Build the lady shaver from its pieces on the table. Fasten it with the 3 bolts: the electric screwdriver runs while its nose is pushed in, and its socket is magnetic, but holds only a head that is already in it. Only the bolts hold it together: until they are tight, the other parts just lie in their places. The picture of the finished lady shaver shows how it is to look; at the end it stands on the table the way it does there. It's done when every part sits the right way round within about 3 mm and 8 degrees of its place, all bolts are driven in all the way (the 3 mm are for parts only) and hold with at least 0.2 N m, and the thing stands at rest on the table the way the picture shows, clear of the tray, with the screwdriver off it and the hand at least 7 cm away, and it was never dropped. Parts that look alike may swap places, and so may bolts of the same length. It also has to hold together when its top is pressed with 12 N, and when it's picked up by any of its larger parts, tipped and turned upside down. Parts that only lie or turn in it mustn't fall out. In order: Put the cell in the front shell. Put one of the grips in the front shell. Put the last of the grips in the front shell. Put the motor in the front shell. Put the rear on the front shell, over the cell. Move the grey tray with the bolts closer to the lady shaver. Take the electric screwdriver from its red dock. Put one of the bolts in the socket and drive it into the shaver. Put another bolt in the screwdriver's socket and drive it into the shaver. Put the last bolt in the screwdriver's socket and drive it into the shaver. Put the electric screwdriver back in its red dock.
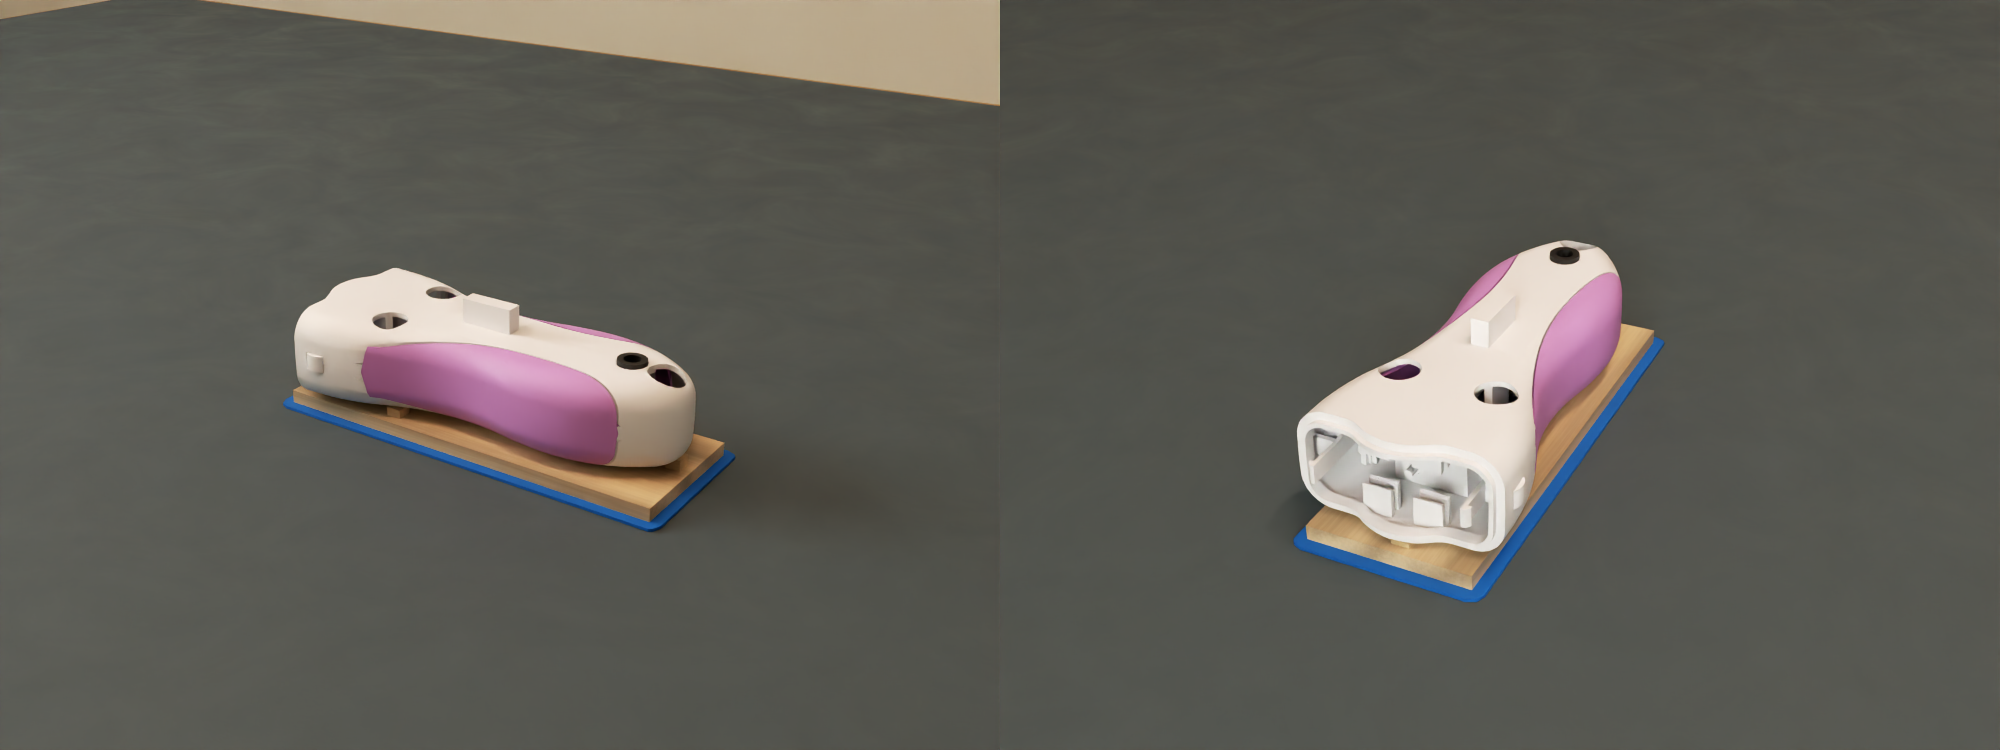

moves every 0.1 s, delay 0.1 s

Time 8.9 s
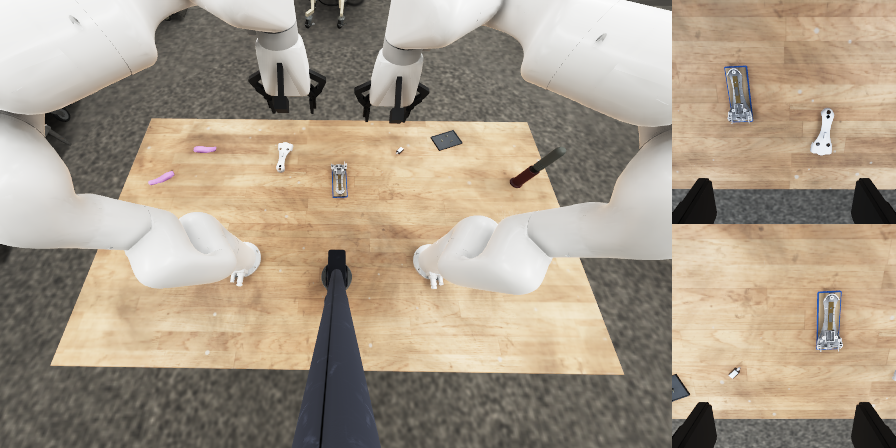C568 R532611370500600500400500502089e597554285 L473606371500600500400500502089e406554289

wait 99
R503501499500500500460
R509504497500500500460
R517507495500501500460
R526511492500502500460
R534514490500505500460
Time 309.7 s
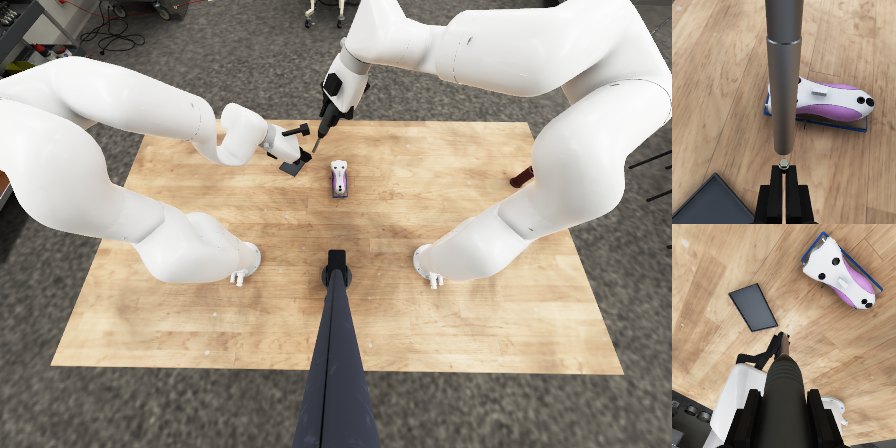C568 R495625385460592493560520422032e576554300 L473665380562577513521500402002e412553297

hold
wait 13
L500499500e495500500
L501497500
L502496499501500500500
L503496499
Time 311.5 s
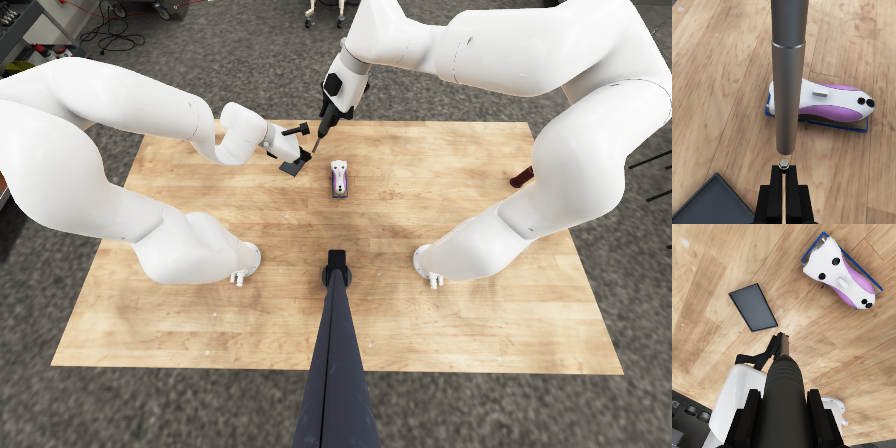C568 R495625385460592493560520422032e576554300 L474664380562577514521500402002e411553296

L503496500501499500500
L502495501
L501495500
L501496500
L502498500
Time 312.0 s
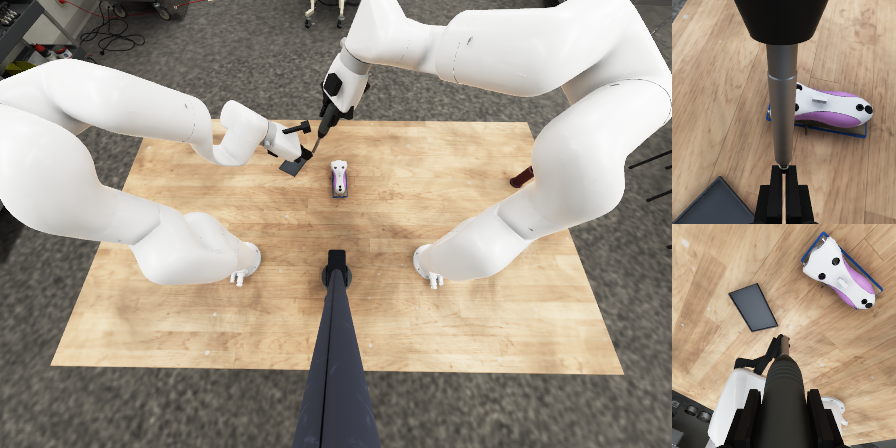C568 R495625385460592493560520422032e576554300 L475662380562577515522501403002e409553295

L502498501
L501498501
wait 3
L501499500
hold
hold
L500499501
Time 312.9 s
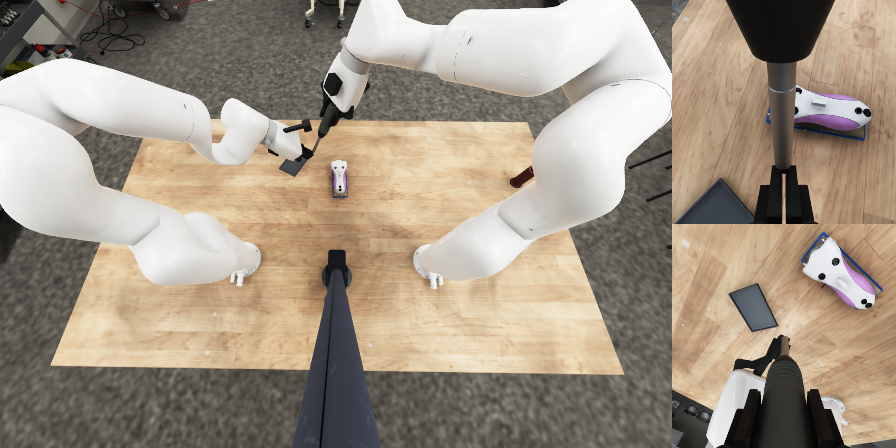C568 R495625385461592493560520422032e576554300 L475661380562577515522501403002e409553295

hold
hold
hold
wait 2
R500500500501497501500
R500500500504490501500
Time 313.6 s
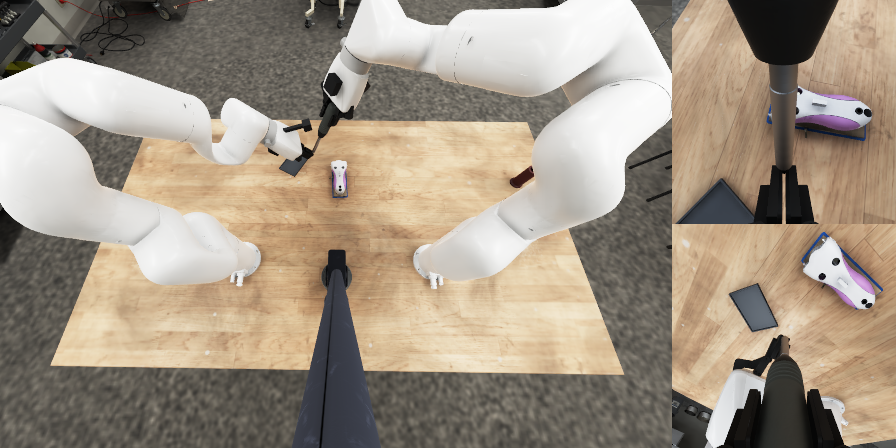C568 R495625385460591493561521424032e576554300 L475661381562577515522501402002e409553295

R500500500506485501500
R499500500507484501500
R500500500507484502500
R500500500507484502500
R500500500507484502500
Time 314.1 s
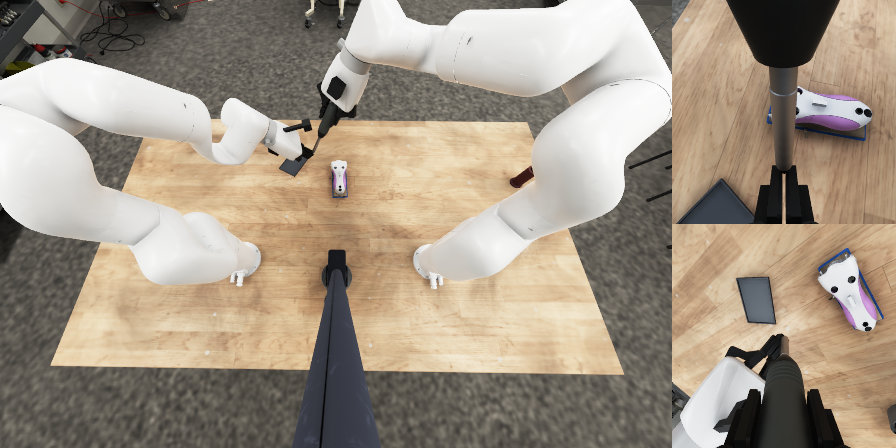C568 R495625385460591493580531449032e576554300 L475661381562577515522501402002e409553295

R500499500507484502500
R501499500505487501500
R501499500503493501500
hold
hold
